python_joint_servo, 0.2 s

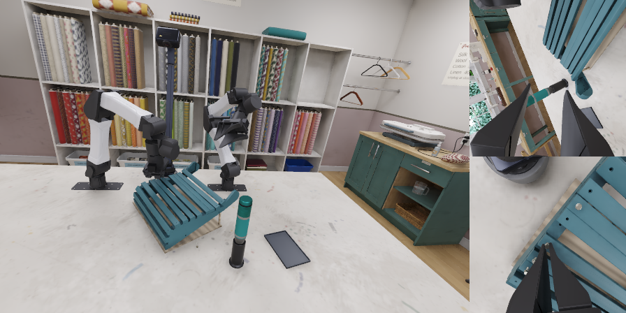R joints 61 12 96 75 80 70, 146 -4 110, -18 4 -98, 17 98 1, 6. L joints -28 -46 105 87 48 30, 193 223 289, 68 -40 -62, -38 53 -76, 44. Camera 990 135 556, -91 18 -37, 15 98 11
right.servo_j([1.058, 0.214, 1.675, 1.307, 1.395, 1.227])
right.gripper.move(0.006)
left.servo_j([-0.483, -0.802, 1.836, 1.517, 0.841, 0.521])
left.gripper.move(0.044)

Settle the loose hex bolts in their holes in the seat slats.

right.gripper.move(0.000)
